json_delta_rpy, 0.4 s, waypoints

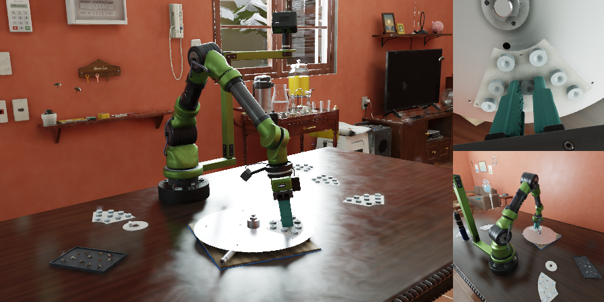R 458 20 797, 10 10 -99, -73 68 -1, 16. Camera 1256 -786 1228, -77 60 -21, 62 79 -3

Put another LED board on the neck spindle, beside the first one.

{"arm": {"position": {"x": -0.1, "y": 0.2, "z": 0.8}, "rotation": {"roll": 0.0, "pitch": -0.1, "yaw": 0.1}, "grip": 0.33}}
